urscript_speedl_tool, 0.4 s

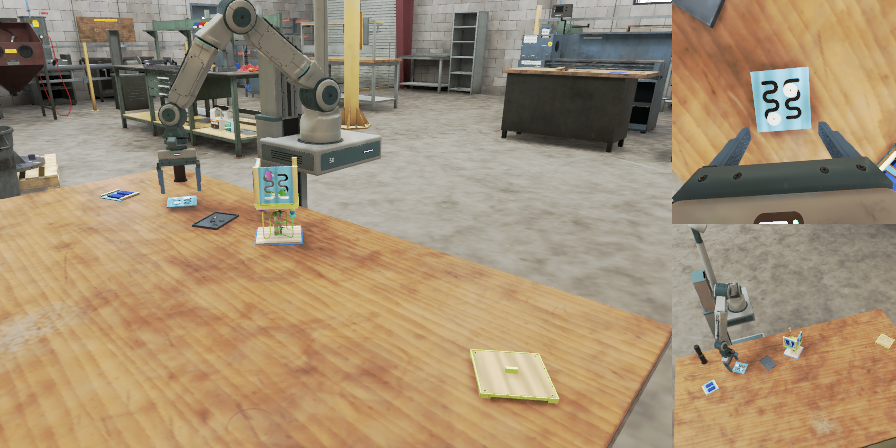R -484 432 1476, 5 99 -16, -96 0 -27, 97. Base. Camera 1231, 0 35 94, 100 0 0

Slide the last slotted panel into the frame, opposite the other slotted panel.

speedl(in_tool([-0.013, 0.002, 0.035, -0.01, 0.02, 0.02]), a=5)
rq_move(24)
set_base([0.000, 0.000, 0.000])
